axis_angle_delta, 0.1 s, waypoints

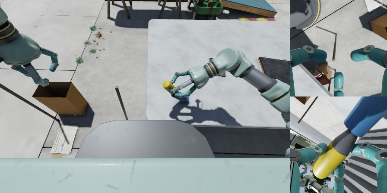R 413 -125 904, -16 80 -58, -97 -25 -7, 42, tips 0 -30 146, 26 17 145, -22 14 144. L 384 347 1030, 0 0 -100, 0 100 0, 44, tips 0 30 133, 26 -15 132, -26 -15 133. Base. Head 0 59. Camera 94 1 1372, 52 0 -85, 0 -100 0

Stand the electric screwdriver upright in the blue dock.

right position: 0.9 -3.2 1.3; rotation: 0.98 0.18 -0.04 11.5; gripper: 2.7; thumb: 0.1 4.0 -2.4; index: -2.6 -3.1 -2.1; middle: 0.6 -2.4 -0.8
left position: 0.0 0.1 0.0; rotation: 0.23 -0.05 0.97 0.3; gripper: 4.4; thumb: 0.0 0.0 0.0; index: 0.0 0.0 0.0; middle: 0.0 0.0 0.0
base: 0.0 0.1 0.1
head: 0.6 0.0
